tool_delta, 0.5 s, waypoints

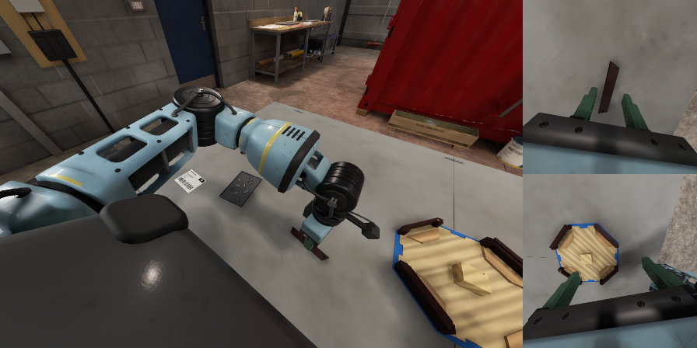R 519 211 -18, 0 100 0, -36 0 -93, 110. L 141 446 205, 0 100 0, -73 0 -69, 45. Base. Head 38 45. Camera 503, 0 71 71, 100 0 0

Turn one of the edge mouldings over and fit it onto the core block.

R500500500 L497500545500500500501 E499500
